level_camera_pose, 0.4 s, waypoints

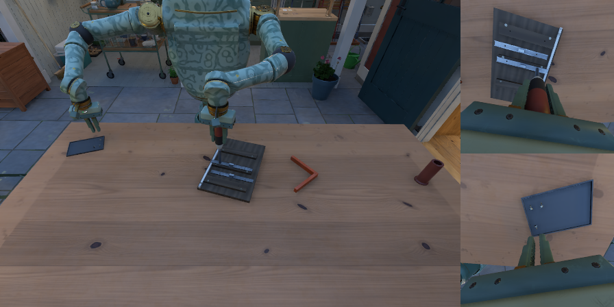R -601 629 809, 0 100 0, -95 0 -32, 11. L -35 534 634, 0 100 0, -96 0 27, 32. Base. Camera 690, 1 69 72, 100 -1 0
R350657452500600500405500468011 L491633409500600500404500527032 B500500500

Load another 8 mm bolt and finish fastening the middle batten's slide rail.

L491633408500600500403500523022
